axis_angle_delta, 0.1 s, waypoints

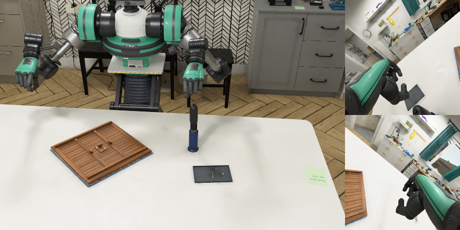R 550 -324 281, 28 3 -96, 96 7 28, 11, tips 17 28 107, 17 66 108, 6 43 74, -10 40 66, -21 39 60. L 559 292 285, 28 -2 -96, -95 10 -28, 12, tips 17 -28 107, 18 -66 108, 6 -44 74, -10 -40 66, -21 -39 60. Base. Camera 1858 345 1027, -84 -7 -53, -9 100 0

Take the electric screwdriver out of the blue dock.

right position: -0.1 0.6 0.2; rotation: -1.00 -0.01 0.01 0.4; gripper: 1.3; thumb: 0.0 -0.1 0.0; index: 0.0 -0.1 0.0; middle: 0.0 0.1 0.0; ring: 0.0 0.0 0.0; little: 0.0 0.0 0.0
left position: 0.1 0.6 -0.2; rotation: -0.37 -0.90 0.22 1.0; gripper: 1.3; thumb: 0.0 0.1 0.0; index: 0.0 0.0 0.0; middle: 0.0 0.0 0.0; ring: 0.0 0.0 -0.1; little: 0.0 0.0 0.0
base: 0.1 5.3 0.0
